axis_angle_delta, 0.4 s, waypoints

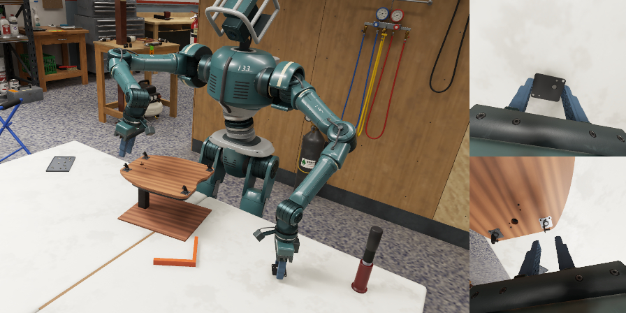R 493 -168 253, 4 -25 -97, 98 17 0, 26. L 443 440 24, 0 0 -100, -87 -49 0, 49. Base. Camera 1336 731 808, -80 -44 -41, -52 85 10

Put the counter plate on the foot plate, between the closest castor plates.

right position: 0.0 0.0 0.0
left position: 0.0 0.0 3.3; gripper: 3.8
